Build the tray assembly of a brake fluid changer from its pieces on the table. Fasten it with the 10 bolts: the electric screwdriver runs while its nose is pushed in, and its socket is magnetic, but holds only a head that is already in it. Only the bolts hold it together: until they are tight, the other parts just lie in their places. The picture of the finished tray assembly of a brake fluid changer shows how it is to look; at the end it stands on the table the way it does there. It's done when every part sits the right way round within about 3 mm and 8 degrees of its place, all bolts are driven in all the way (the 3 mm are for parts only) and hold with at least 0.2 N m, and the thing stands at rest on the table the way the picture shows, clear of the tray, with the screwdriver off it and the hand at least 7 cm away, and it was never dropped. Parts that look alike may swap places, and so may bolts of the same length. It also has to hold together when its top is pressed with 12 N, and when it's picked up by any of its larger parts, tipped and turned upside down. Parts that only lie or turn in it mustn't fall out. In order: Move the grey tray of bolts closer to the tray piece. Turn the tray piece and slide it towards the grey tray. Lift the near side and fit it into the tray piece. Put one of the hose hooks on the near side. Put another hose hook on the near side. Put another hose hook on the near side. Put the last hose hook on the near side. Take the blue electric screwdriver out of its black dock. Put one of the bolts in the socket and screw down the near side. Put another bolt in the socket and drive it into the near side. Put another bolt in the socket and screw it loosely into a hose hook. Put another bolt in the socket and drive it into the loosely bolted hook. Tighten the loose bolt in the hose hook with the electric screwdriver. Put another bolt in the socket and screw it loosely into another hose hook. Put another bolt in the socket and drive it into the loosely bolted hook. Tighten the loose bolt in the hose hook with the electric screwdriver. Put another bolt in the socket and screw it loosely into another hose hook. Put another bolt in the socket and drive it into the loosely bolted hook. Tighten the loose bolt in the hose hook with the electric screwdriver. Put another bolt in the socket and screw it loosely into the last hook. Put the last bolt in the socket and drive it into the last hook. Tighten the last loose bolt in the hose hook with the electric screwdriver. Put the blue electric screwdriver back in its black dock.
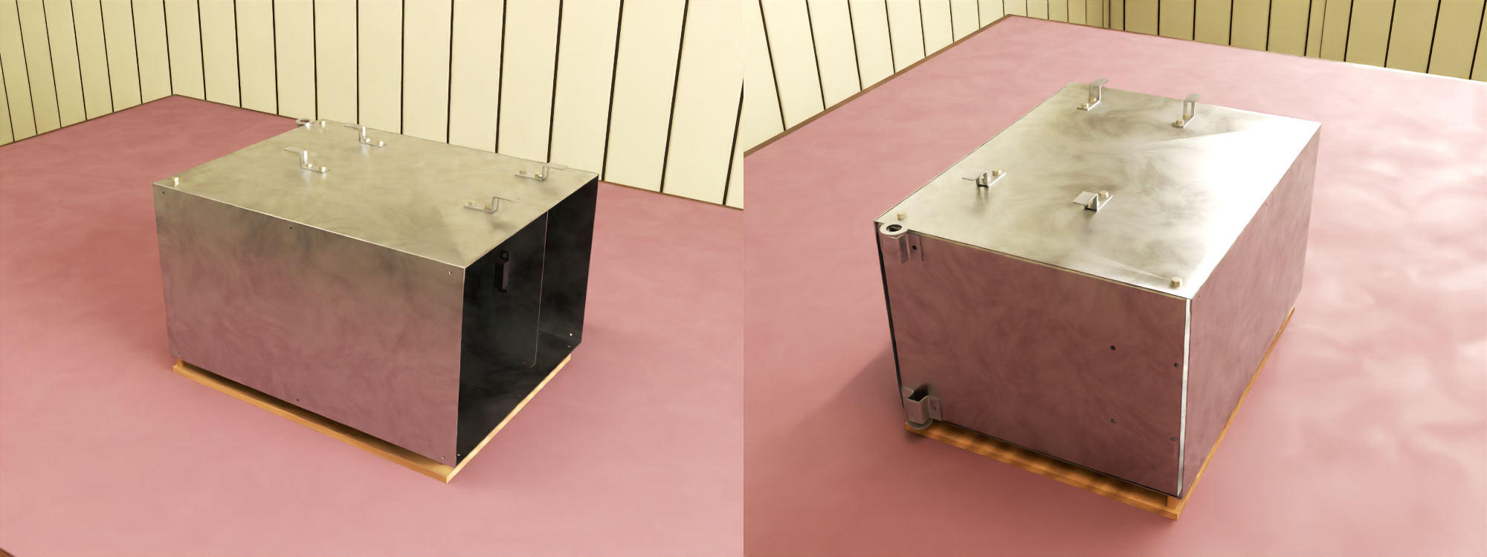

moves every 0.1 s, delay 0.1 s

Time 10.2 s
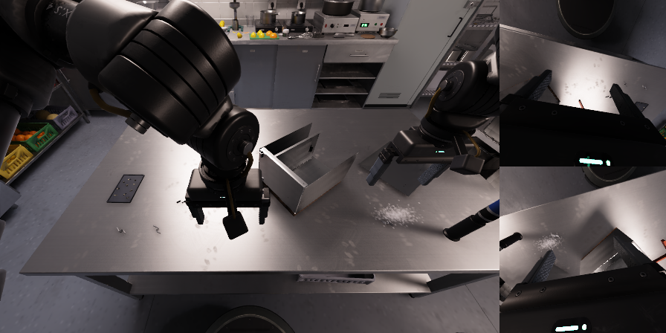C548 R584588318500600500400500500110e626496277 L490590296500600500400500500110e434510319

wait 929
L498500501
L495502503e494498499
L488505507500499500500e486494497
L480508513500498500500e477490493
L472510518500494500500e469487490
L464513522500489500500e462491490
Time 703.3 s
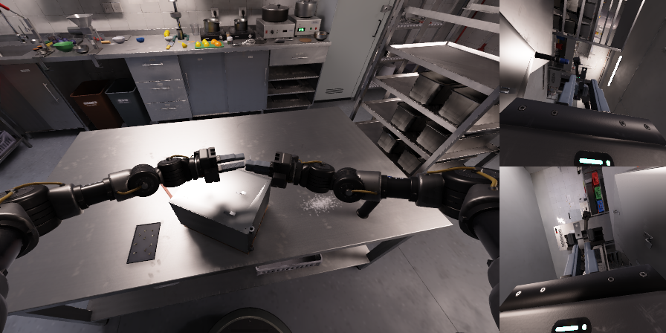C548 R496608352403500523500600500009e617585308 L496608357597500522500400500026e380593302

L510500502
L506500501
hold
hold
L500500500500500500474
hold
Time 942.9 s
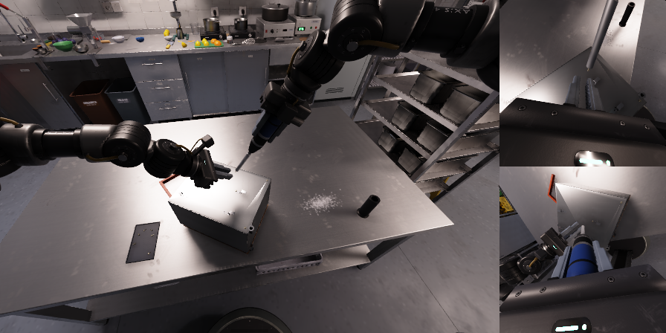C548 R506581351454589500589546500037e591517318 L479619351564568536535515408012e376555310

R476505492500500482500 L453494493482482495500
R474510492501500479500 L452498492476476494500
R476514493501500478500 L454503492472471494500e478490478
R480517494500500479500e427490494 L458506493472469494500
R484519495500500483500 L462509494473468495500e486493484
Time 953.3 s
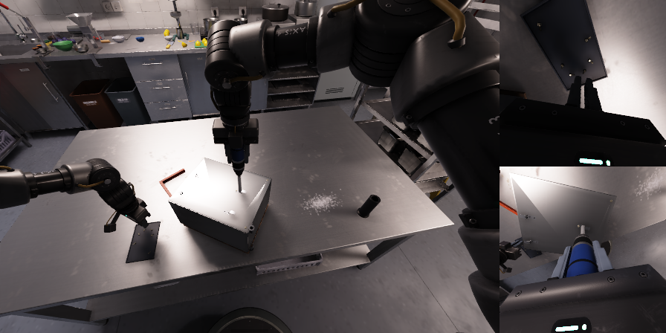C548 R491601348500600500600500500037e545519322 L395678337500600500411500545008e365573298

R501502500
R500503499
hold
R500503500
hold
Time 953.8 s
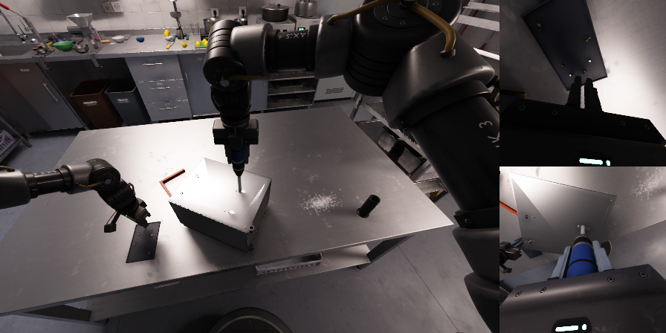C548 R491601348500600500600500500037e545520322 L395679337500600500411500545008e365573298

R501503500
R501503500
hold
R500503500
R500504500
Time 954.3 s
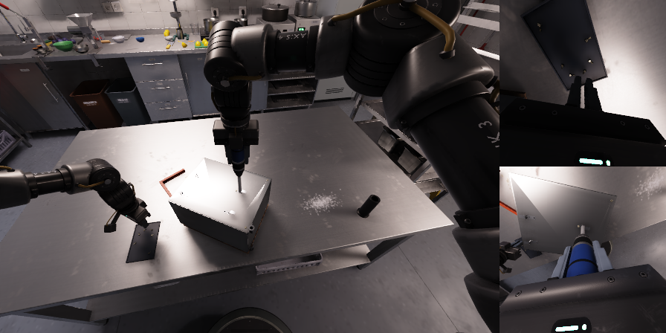C548 R491602348500600500600500500037e545520322 L395679337500600500411500545008e365573298

hold
hold
hold
hold
hold
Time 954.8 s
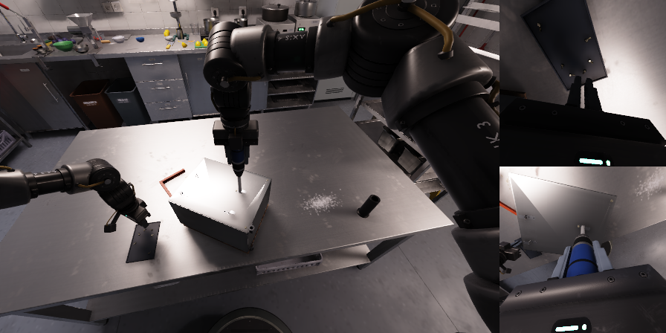C548 R491602348500600500600500500037e545520322 L395679337500600500411500545008e365573298

R501503500
R501504500
hold
hold
hold
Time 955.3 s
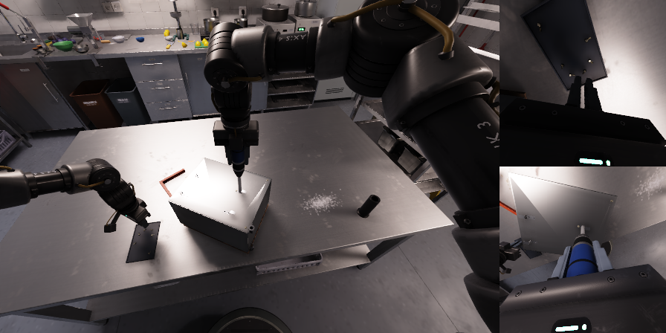C548 R491602348500600500600500500037e545520322 L395678337500600500411500545008e365573298

hold
hold
hold
hold
hold
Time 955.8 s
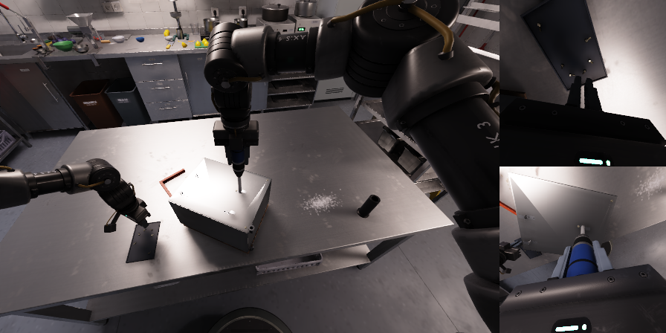C548 R491602348500600500600500500037e545520322 L395679337500600500411500545008e365573298

R500504500
hold
hold
hold
hold
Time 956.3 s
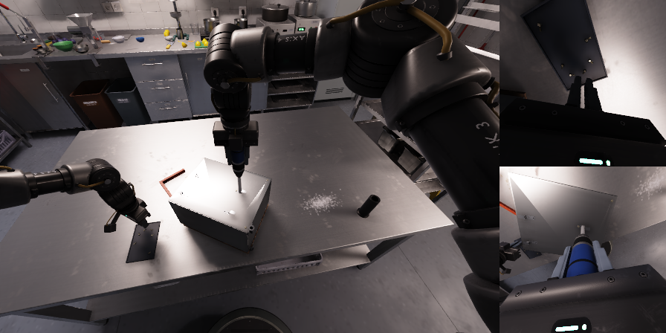C548 R491603348500600500600500500037e545520322 L395678337500600500411500545008e365573298

hold
hold
hold
R501504500
hold
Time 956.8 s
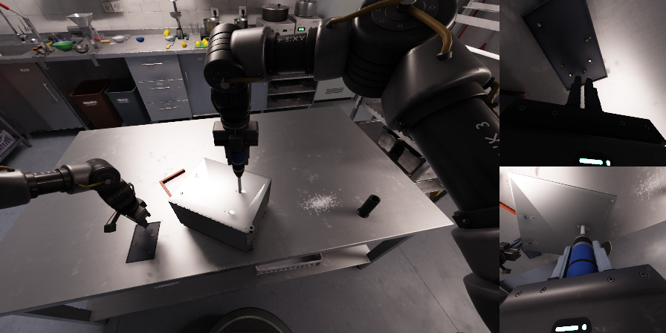C548 R491603348500600500600500500037e545520322 L395678337500600500411500545008e365573298

hold
hold
hold
hold
hold
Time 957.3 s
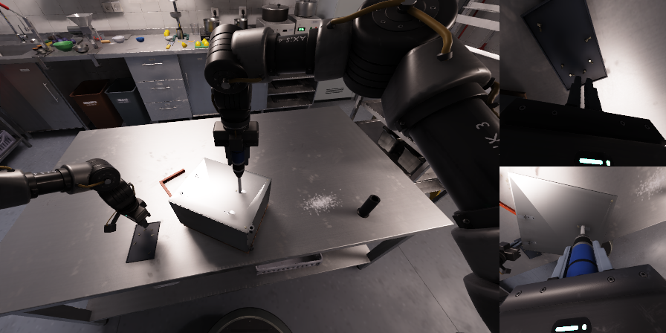C548 R491603348500600500600500500037e545521322 L395678337500600500411500545008e365573298

hold
hold
R500502500
R500499500
R500495500e498492496
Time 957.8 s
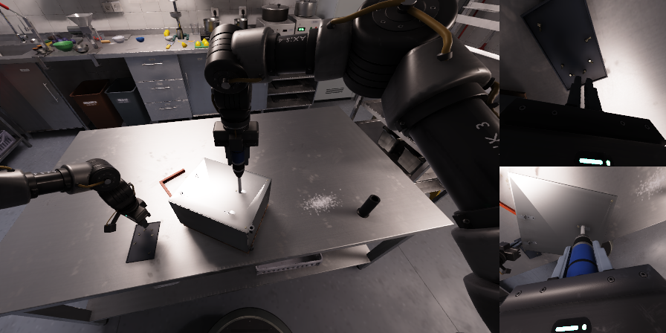C548 R491603348500600500600500500037e545520322 L395678337500600500411500545008e365573298

R499491501
R497489501e494487493
R494489502
R492495502e488492494
R493501503
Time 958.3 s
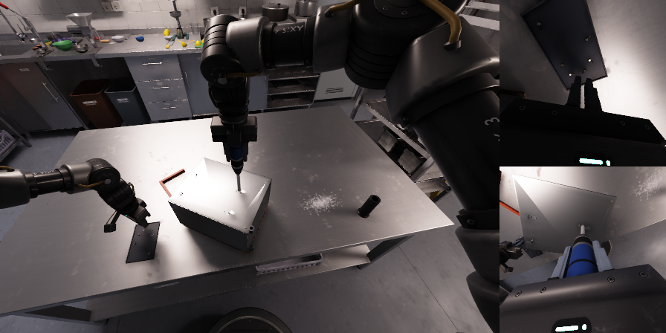C548 R489599349500600500600500500037e543516319 L395678337500600500411500545008e365573298

R496503503e493498497
R499505501
R500504500
R501503499
R500503499
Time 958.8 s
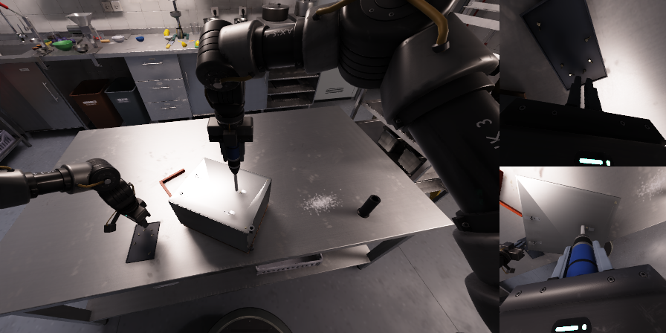C548 R487601350500600500600500500037e540516319 L395678337500600500411500545008e365573298

R500503499
R500504499
hold
hold
R501503500
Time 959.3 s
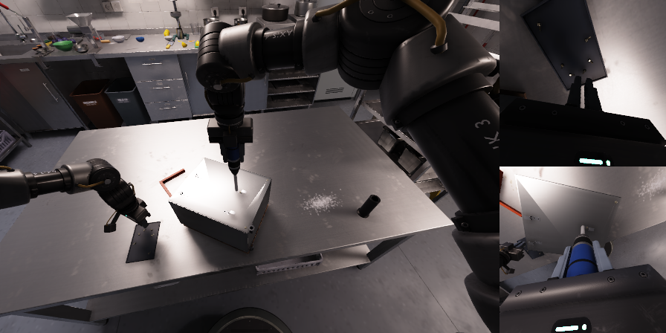C548 R487601350500600500600500500037e540516319 L395678337500600500411500545008e365573298

hold
R501503500
hold
R501503500
R501503500
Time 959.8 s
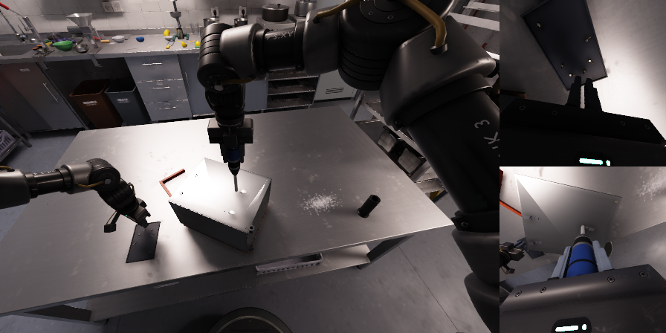C548 R487602350500600500600500500037e540516319 L395678337500600500411500545008e365573298

R501504500
hold
hold
R501504500
hold
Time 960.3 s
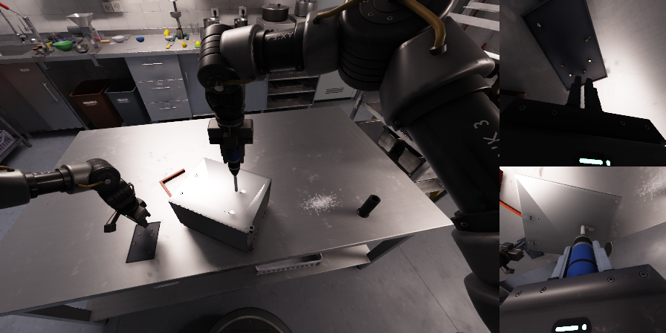C548 R487602350500600500600500500037e540517319 L395678337500600500411500545008e365573298

R501504500
hold
R501504500
hold
hold
